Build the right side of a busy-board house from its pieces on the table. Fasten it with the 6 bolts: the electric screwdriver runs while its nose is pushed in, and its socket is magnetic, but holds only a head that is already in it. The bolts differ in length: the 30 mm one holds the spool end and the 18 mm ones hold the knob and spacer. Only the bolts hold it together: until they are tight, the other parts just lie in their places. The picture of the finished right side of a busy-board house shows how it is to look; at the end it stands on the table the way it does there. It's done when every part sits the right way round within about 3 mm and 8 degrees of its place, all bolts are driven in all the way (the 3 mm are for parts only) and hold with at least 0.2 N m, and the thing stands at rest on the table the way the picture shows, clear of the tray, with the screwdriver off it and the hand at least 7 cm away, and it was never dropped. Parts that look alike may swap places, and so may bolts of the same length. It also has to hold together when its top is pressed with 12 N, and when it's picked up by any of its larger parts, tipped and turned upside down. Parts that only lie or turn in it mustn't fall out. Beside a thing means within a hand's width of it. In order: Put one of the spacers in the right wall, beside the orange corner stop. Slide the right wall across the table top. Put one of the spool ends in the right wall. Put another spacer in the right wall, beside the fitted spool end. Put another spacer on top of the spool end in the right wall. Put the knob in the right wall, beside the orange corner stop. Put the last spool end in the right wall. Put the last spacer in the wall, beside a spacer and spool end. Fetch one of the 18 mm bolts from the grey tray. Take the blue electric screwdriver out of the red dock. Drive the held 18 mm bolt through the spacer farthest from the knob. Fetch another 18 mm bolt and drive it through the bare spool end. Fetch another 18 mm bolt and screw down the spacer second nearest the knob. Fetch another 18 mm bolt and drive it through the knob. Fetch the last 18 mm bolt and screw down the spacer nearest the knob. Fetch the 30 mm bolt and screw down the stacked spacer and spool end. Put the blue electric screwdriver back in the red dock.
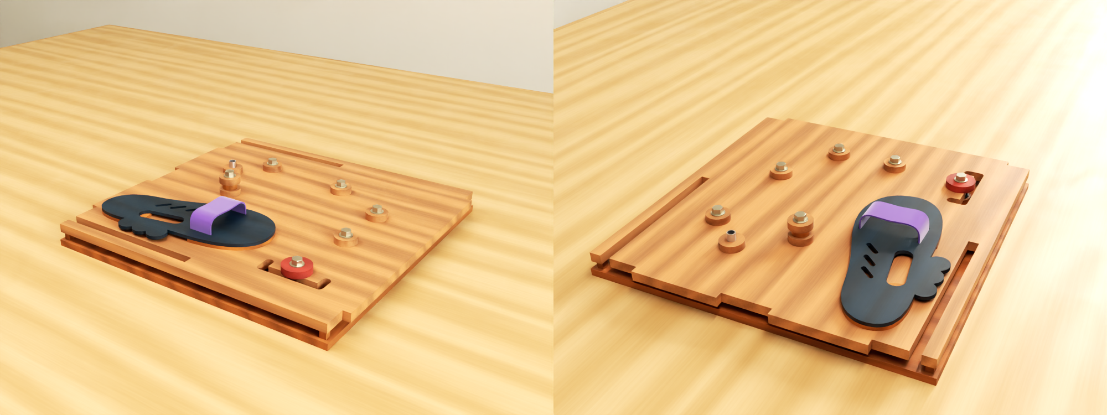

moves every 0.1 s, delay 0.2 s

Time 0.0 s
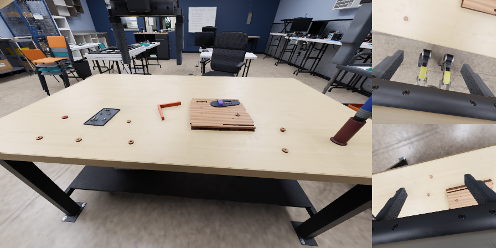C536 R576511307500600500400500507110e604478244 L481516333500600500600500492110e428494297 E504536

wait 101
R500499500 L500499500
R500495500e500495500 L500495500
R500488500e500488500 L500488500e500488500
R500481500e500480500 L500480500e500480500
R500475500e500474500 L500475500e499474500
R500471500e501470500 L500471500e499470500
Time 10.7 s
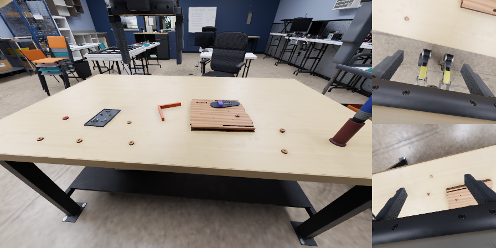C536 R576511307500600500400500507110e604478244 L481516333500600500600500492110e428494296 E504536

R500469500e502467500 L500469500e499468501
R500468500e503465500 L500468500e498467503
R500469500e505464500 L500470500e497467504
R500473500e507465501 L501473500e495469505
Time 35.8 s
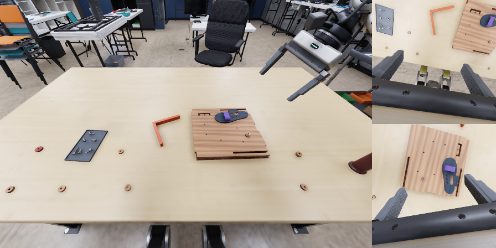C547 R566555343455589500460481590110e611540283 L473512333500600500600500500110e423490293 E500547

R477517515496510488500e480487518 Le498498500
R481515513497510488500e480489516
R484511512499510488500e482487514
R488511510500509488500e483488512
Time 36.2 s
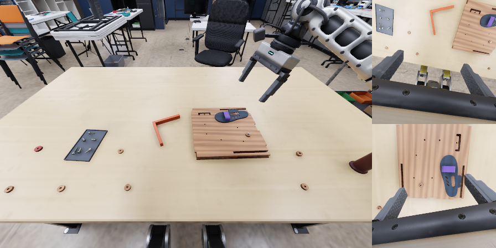C547 R554564351471596495474497596110e602535293 L473512333500600499600500500110e423490293 E500547

R491508510501508489500
R493505509501507491500e486488508
R496507508501506492500 Le502504500
R497503507502505493500e491491505
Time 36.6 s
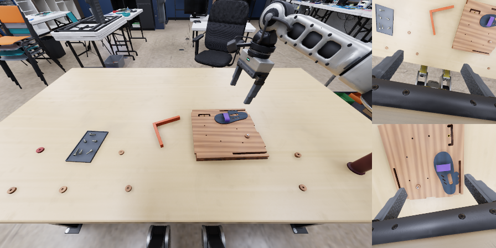C547 R548570355487599497487501599110e594532298 L473514333500600500600500500110e422491293 E500547

R498503505502504494500 Le505505498
R498498504502503496500e496490502
Le504504498
Re499494500
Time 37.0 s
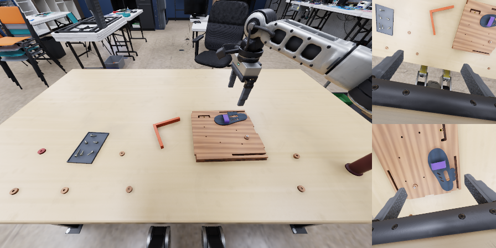C547 R547573358498600500495500600110e589530301 L473515333500600500600500500110e422492293 E500547

Le503503499
R501498501
hold
hold
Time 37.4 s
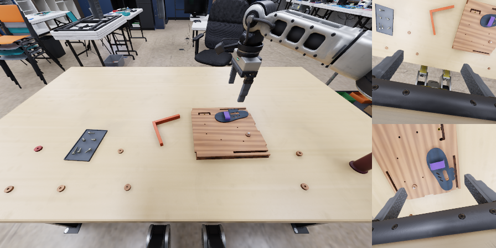C547 R546570359500600500496500600110e589525301 L473512333500600499600500500110e423490293 E500547

hold
hold
hold
hold
hold
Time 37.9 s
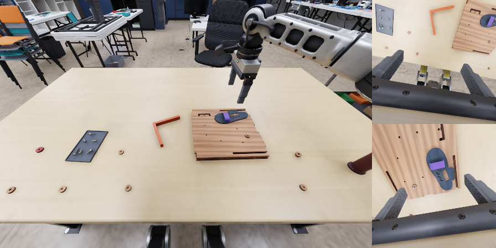C547 R546571359500600500496499600110e589525301 L473513333500600500600500500110e423491293 E500547

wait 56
R500504501500500500460 L498503499
R500514503500500500460 L493512497e488501495
R500527505500500500476 L486523496e477501490
R500539507 L479533494e469501485
R501542506 L475540491e465503483
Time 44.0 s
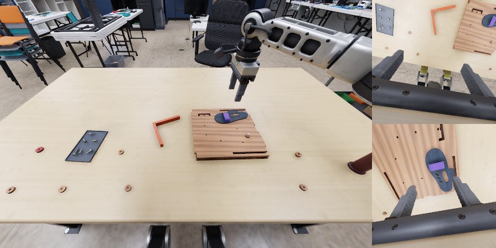C547 R546575360499600500496500600070e589526301 L471516332500600500600500500110e420491292 E500547

R500535504 L475545489
R500522502 L476545490500500500460
L477546492500500500460e472521490
R500502500 L477546493500500500460
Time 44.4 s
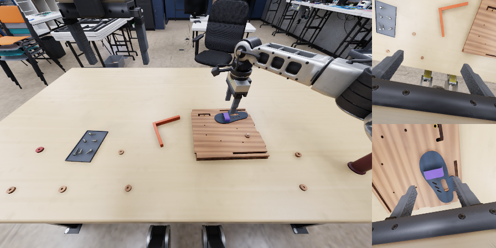C547 R546591362500600500496500600069e587534302 L461534328500600500600500500108e407493286 E500547

L478545492500500500466
L479546491
L480548492
L481548493e483520490
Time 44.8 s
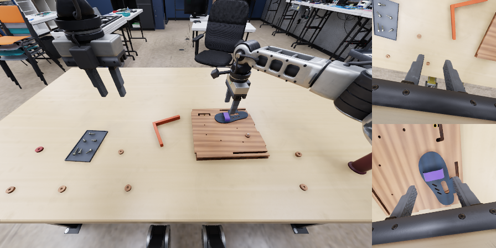C547 R547591362500600501496499600069e587535302 L451553325500600500600500500035e395502282 E500547

L482546494
L483546494
L485548494
L487549495
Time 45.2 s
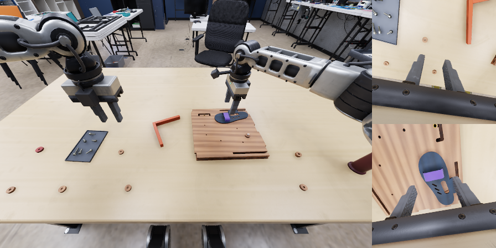C547 R546592362499600501496499600069e587535302 L443574322500600500600500500036e388512278 E500547

L488549497e496516498
L490544499
L493533499
L497520499
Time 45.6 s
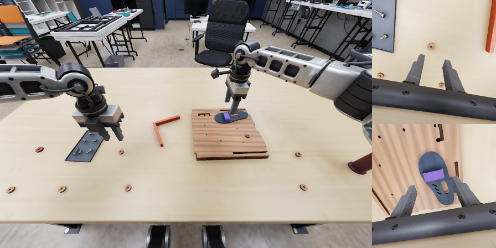C547 R547592362500600501496499600069e587535302 L438594320500600500600500500036e384520276 E500547

L499509500
hold
hold
hold
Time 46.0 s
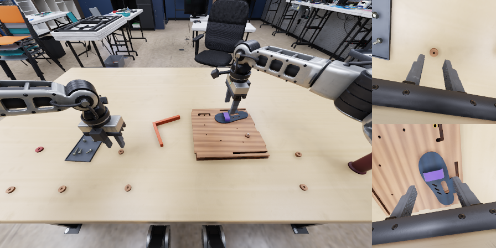C547 R546591362499600501496499600069e587535302 L437602319500600500600500500036e384524276 E500547

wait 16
R500505500 L500505500
R501514500 L499514500
R500524500 L499520500
R499529500 L499521500
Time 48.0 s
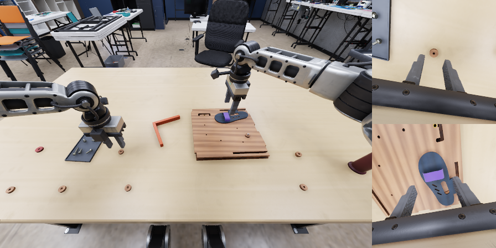C547 R547593362499600501496499600069e587535302 L437603320500600500600500500036e384524276 E500547

R498526500 L500518500
R499520499 L500514500
R499512499 L500508500
R499505500 L500503500
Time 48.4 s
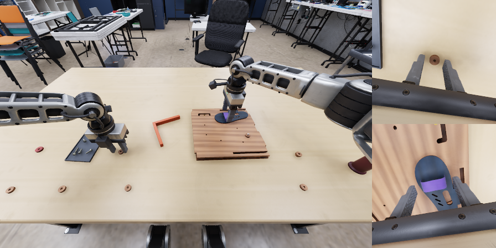C547 R546604362499600500496500600069e586540302 L436612319500600500600500500036e385527278 E500547

hold
hold
R500500500500500500460 L500500500500500500478
R500500500500500500460
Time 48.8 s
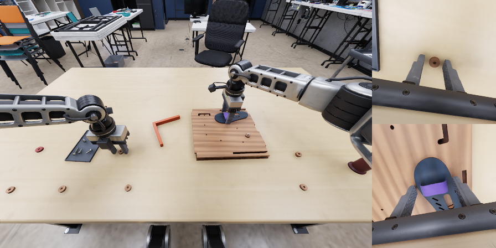C547 R546606362499600501496499600069e585541302 L436613319500600500600500500036e385528278 E500547

R500500500500500500460
R500500500500500500490
R500500500500500500490
R500500500500500500490
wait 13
R499500498
R497500494
R493500488
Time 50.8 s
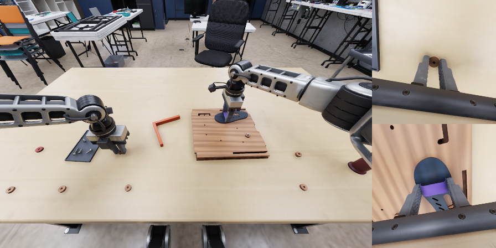C547 R546606362499600501496499600049e585541302 L436613319500600500600500500019e385528278 E500547

R489499481
R485499476
R482500473 L500500500
R481501472
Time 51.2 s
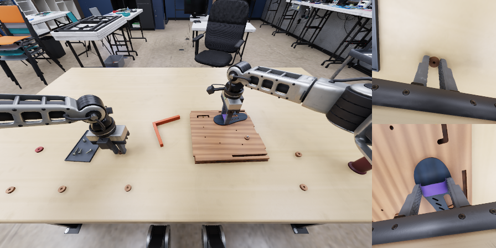C547 R543606357500600501496499600049e588541300 L436613319500600500600500500019e385528278 E500547

R482501472
R485500475
R488500481
R492500488
